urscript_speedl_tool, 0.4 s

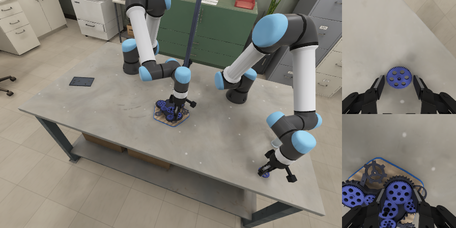R 93 737 665, 0 100 0, -27 0 -96, 55. L 535 771 336, 0 100 0, -92 0 -40, 61. Camera 796, 6 75 66, 100 -7 0

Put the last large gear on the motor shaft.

speedl(in_tool([0.000, -0.002, 0.000, 0.00, 0.00, 0.00]), a=5) # right
rq_move(110) # right
speedl(in_tool([-0.002, 0.001, 0.007, 0.00, 0.00, 0.00]), a=5) # left
rq_move(72) # left
